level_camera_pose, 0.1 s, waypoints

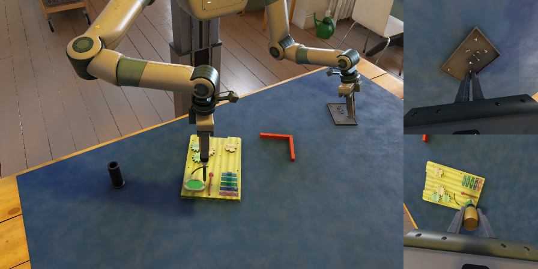R 6 763 724, 1 100 0, 5 0 -100, 34. L 661 952 1113, 28 93 -22, 62 0 78, 8. Base. Camera 1736, 0 69 72, 100 0 0
R501691431501600500505500400034 L665738528528593478562500578008 B500500500

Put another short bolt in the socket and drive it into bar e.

R501691431501600500505500400000 L665739528528593477563500578009 B500500499
